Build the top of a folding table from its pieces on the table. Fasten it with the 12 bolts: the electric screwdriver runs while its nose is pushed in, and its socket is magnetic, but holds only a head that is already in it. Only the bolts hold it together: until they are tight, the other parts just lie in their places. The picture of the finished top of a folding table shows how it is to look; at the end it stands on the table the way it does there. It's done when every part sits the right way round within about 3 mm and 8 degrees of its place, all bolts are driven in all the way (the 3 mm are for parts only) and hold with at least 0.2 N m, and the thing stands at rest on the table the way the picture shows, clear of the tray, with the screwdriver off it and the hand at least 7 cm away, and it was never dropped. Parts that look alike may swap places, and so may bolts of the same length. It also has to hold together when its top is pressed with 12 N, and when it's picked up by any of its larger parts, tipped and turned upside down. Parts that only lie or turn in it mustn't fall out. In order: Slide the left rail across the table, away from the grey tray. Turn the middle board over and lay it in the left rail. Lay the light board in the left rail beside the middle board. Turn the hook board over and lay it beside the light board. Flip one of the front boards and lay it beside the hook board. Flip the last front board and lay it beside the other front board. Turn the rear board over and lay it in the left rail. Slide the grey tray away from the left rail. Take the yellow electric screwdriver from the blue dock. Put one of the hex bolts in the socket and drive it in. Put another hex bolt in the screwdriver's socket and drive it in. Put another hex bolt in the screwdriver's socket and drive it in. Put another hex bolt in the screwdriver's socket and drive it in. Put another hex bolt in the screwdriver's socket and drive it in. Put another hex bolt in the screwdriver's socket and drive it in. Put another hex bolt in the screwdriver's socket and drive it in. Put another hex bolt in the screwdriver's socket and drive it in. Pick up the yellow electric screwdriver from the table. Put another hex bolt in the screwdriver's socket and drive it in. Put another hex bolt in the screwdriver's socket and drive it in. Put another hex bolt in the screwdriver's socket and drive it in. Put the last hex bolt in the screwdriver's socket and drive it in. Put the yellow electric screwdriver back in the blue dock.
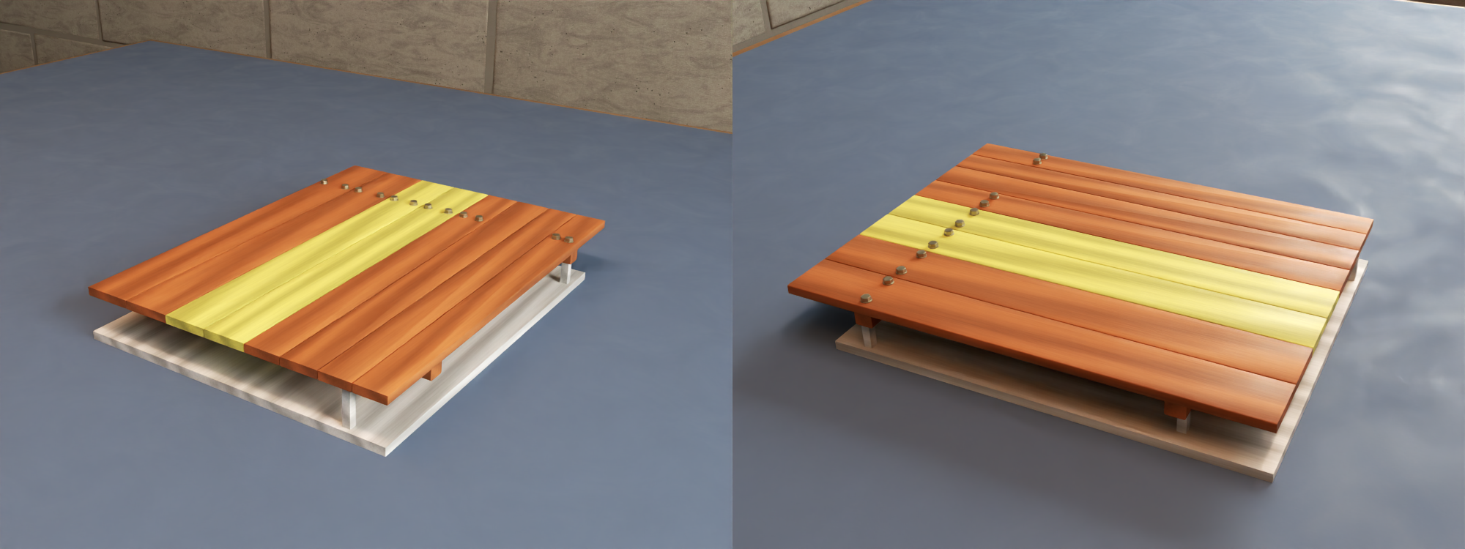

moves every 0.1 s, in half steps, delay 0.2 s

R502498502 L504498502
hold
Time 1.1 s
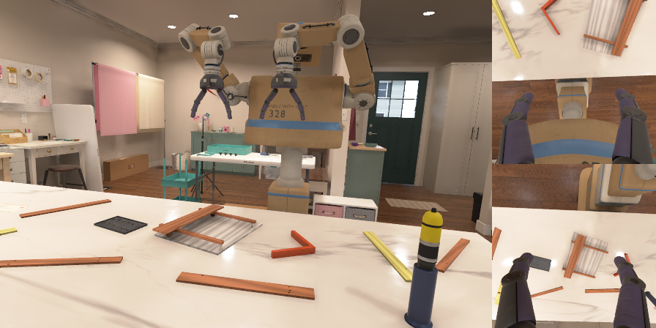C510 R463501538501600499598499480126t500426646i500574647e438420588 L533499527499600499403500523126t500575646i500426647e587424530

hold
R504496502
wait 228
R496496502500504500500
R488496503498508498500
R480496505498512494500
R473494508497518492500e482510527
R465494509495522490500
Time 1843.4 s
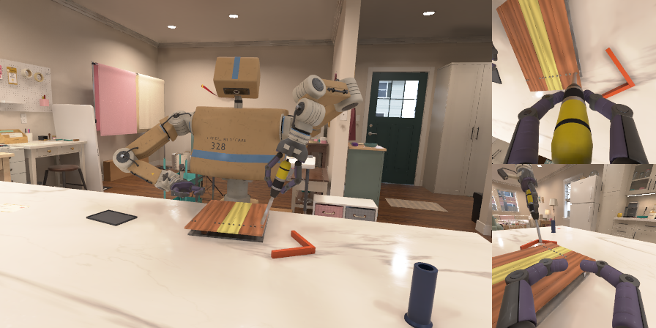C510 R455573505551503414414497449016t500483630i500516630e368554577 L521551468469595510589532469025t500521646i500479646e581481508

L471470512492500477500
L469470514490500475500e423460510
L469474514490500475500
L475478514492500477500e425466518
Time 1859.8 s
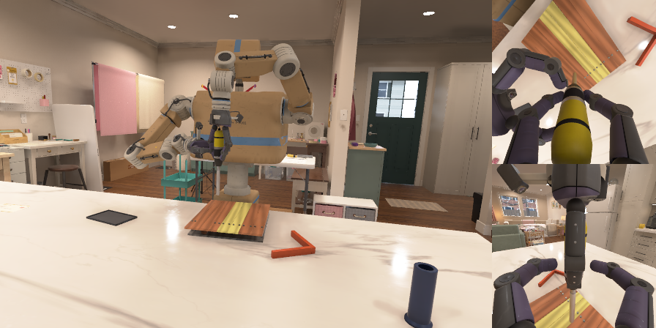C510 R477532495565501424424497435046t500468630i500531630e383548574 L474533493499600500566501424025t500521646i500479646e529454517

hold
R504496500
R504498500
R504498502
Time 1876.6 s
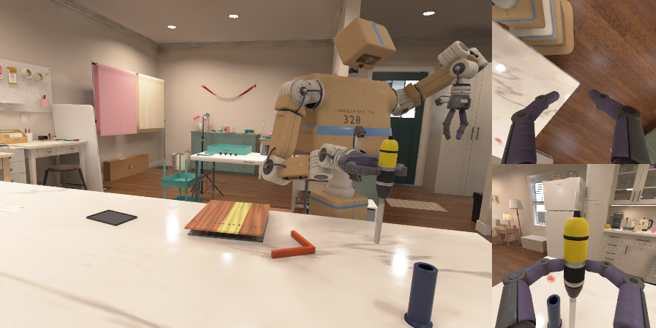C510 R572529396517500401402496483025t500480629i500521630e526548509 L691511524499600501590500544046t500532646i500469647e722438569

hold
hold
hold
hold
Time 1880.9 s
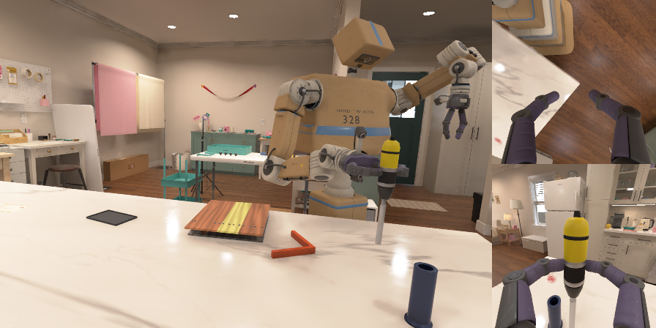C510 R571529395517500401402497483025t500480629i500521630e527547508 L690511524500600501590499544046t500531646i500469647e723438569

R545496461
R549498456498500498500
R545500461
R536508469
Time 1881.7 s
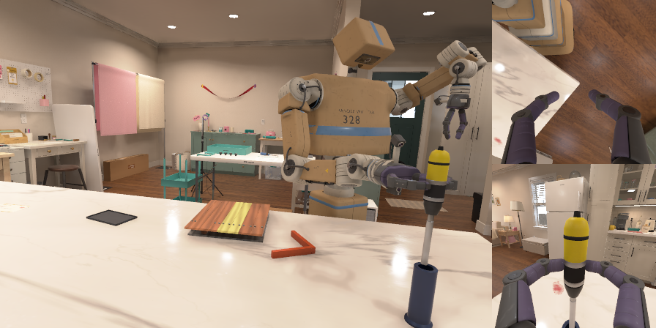C510 R586532381517498401401497483025t500480629i500521630e543544497 L690511524500600501590499544046t500531646i500469647e723438569

R498566504
R498566504
R498560502502500500500e508498495
R498552502
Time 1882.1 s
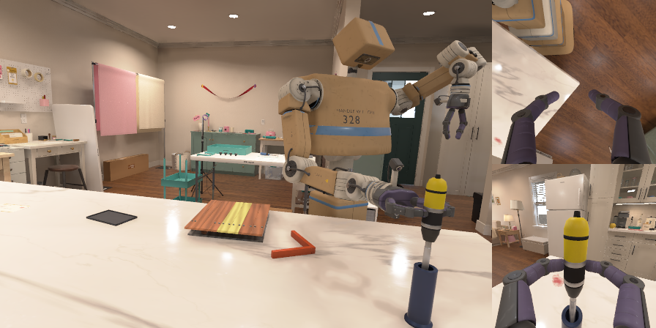C510 R587546381517497401401497483025t500480629i500521630e545545498 L690511524500600501590499544046t500531646i500469647e723438569

R498538502
R500524502
R500512502
R500504502
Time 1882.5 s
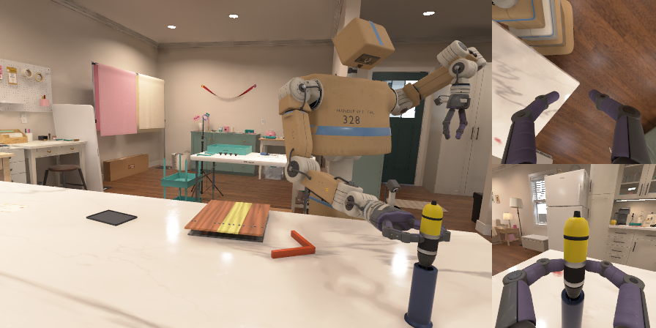C510 R587557381517498401401497483025t500480629i500521630e547545498 L690511524500600501590499544046t500531646i500469647e723438569

R498500502
hold
hold
hold
hold
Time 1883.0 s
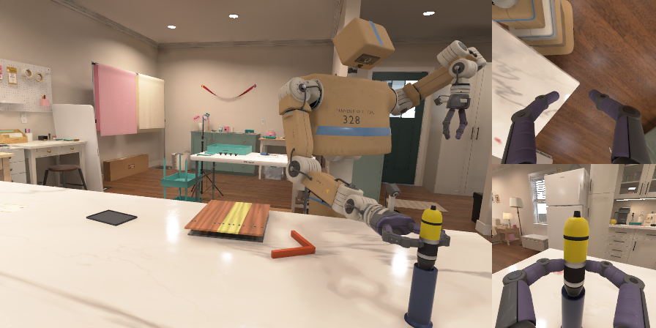C510 R587559381517498401401497483025t500480629i500521630e548544498 L690511524500600501590499544046t500531646i500469647e723438569

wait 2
R500498502
R500500502
R498502502
R498504502
R498504502
R498496502
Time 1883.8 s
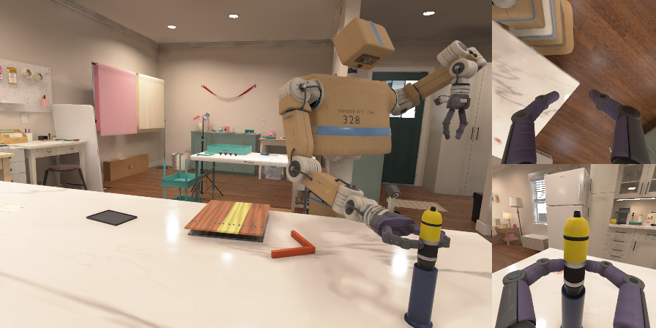C510 R587559381517498401401497483025t500480629i500521630e548544498 L690511524500600501590499544046t500531646i500469647e723438569

hold
hold
hold
hold
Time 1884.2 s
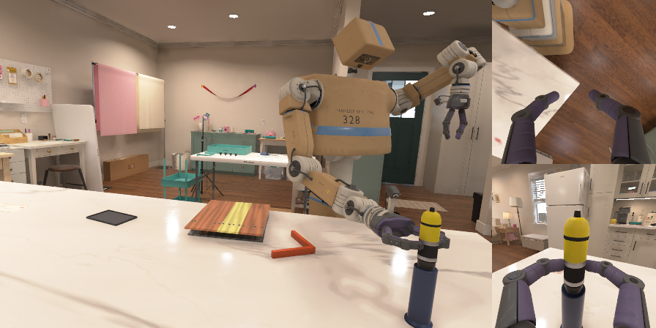C510 R587560381517498401401497483025t500480629i500521630e548544498 L690511524500600501590499544046t500531646i500469647e723438569

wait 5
Rt500511494i500482491
Rt500505498i500492497
Rt500499500i500500501
Rt500497500i500502500
Rt500495501i500504500
Rt500490501i500509499
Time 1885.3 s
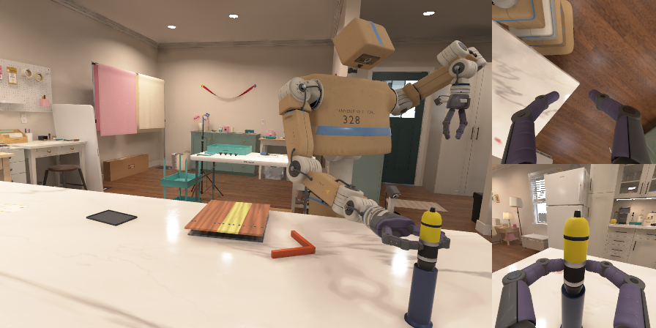C510 R587560381517498401401497483026t500479629i500522630e548544498 L690511524500600501590499544046t500531646i500469647e723438569

Rt500490501i500509500
Rt500494501i500505500
Rt500499500
Rt500501499
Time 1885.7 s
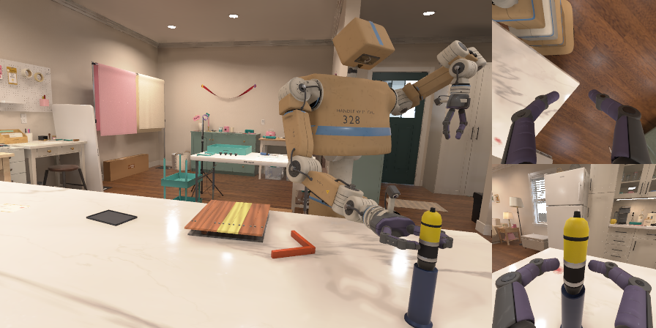C510 R587560381517498401401497483043t500470631i500530630e548544498 L690511524500600501590499544046t500531646i500469647e723438569

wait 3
R499498510
R496498522
R493496539
R490492551
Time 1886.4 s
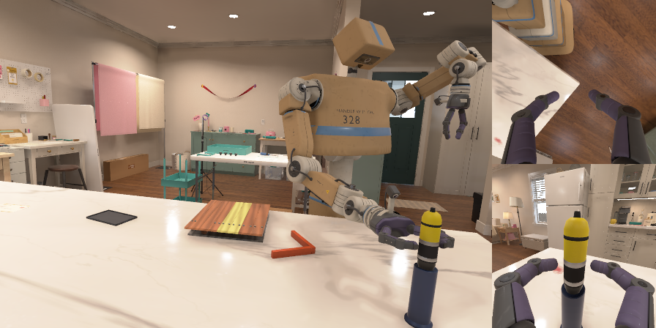C510 R587560381517498401401497483046t500469630i500531630e548545498 L690511524500600501590499544046t500531646i500469647e723438569

R487482563
R485466565
R486444559
R488428553
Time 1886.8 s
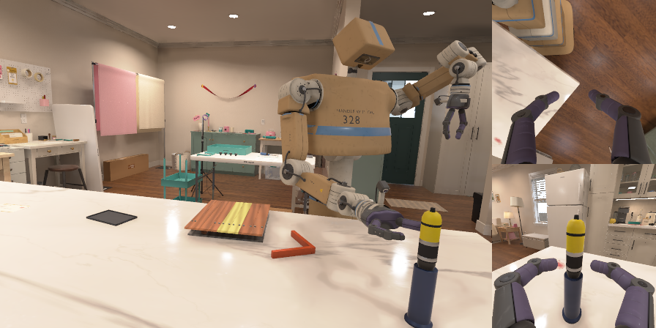C510 R585559392517499401401497483046t500469630i500531630e542549508 L690511524500600501590499544046t500531646i500469647e723438569

R491424545e476504524
R495426538
R496438528
R496456520
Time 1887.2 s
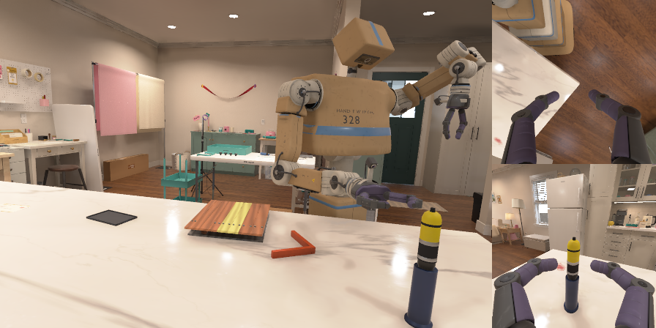C510 R582545403517499401402497483046t500469630i500531630e536551517 L690511524500600501590499544046t500531646i500469647e723438569

R497476512
hold
hold
hold
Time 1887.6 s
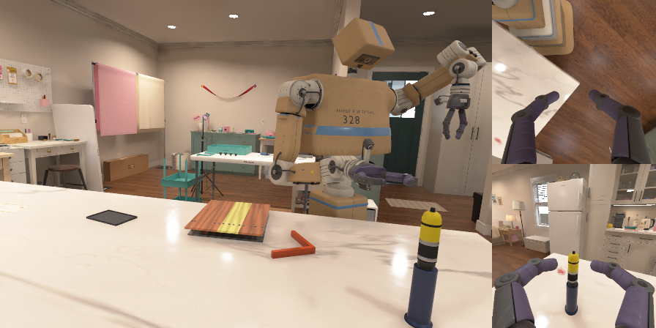C510 R582536408517499401402497483046t500469630i500531630e535551519 L690511524500600501590499544046t500531646i500469647e723438569

hold
hold
hold
hold
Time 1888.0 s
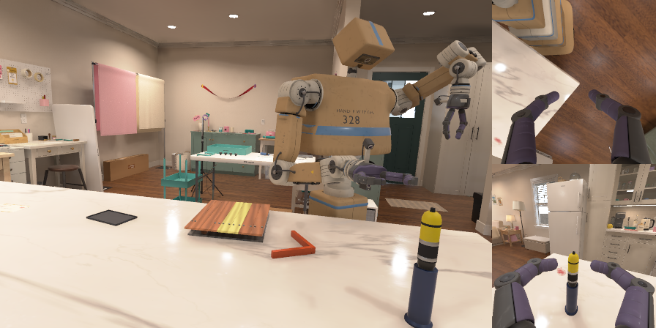C510 R582536408517498401401497483046t500469630i500531630e535551519 L690511524500600501590499544046t500531646i500469647e723438569

hold
hold
hold
hold
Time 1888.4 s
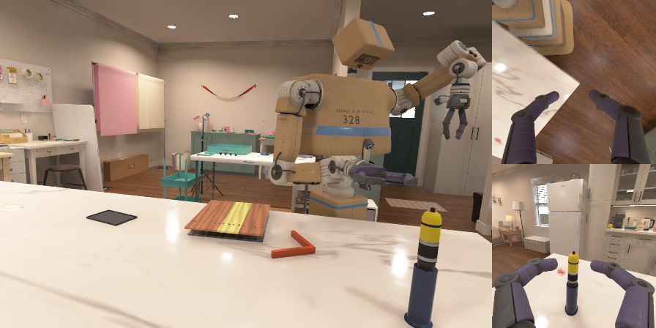C510 R582536408517498401401497483046t500469630i500531630e535551519 L690511524500600501590499544046t500531646i500469647e723438569

done
